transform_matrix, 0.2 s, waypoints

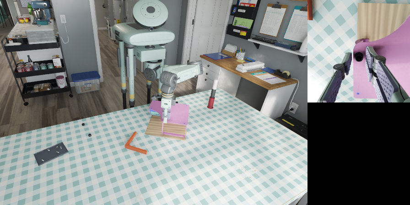R 710 -150 142, 0 0 -100, -80 60 0, 28. Base. Camera 1458 -608 777, -76 38 -52, 43 90 3
matrix: -0.597 -0.802 0.000 0.710 -0.802 0.597 0.003 -0.150 -0.002 0.002 -1.000 0.142; gripper: 0.028
base: 0.000 0.000 0.000

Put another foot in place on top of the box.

matrix: -0.597 -0.802 0.000 0.710 -0.802 0.597 0.004 -0.150 -0.004 0.002 -1.000 0.145
